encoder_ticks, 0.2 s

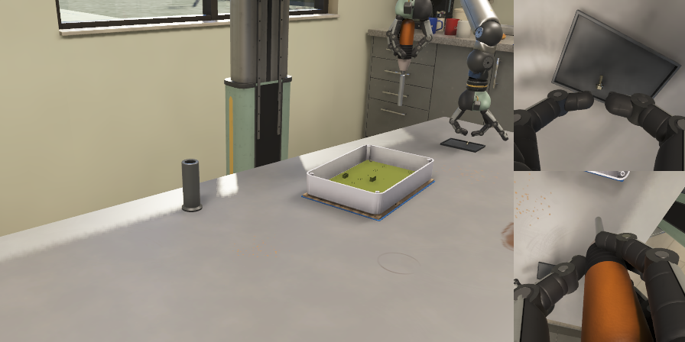R joints 104 -5 -107 97 -70 14 -18, 409 93 317, -5 -2 -100, -86 -50 5, 29, tips 0 -19 144, 23 6 146, 0 28 145, -23 6 146. L joints 62 56 -106 82 -49 -10 146, 451 401 34, 0 0 -100, -86 -50 0, 9, tips 0 14 129, 23 -102 129, 0 -13 131, -23 -101 131. Torso joints 886. Base. Camera 1288 -1117 514, -73 58 -35, 62 78 1
3230,1993,828,3154,1246,2206,1840,29,0,-19,144,23,6,146,0,28,145,-23,6,146,2757,2681,842,2987,1488,1929,3705,9,0,14,129,23,-102,129,0,-13,131,-23,-101,131,886,0,0,2048

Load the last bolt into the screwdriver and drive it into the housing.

3231,1991,834,3156,1243,2210,1845,15,0,5,133,23,-4,141,0,7,138,-23,-2,143,2757,2680,842,2986,1488,1929,3705,10,0,15,129,23,-102,129,0,-13,131,-23,-104,128,887,0,0,2048
